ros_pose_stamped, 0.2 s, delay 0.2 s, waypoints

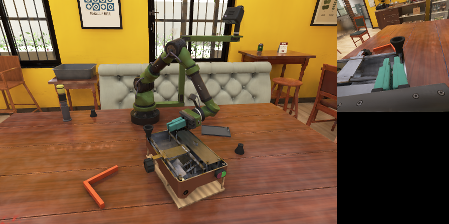R 352 101 135, 38 -91 -16, -92 -38 -1, 8. Camera 1075 -6 535, -90 12 -42, 13 99 1
pose: {position: {x: 0.3525, y: 0.1010, z: 0.1346}, orientation: {x: 0.633, y: -0.426, z: 0.539, w: 0.357}}
gripper: {position: 0.0083}

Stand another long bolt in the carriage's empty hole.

pose: {position: {x: 0.3514, y: 0.1014, z: 0.1314}, orientation: {x: 0.634, y: -0.426, z: 0.539, w: 0.356}}
gripper: {position: 0.0003}
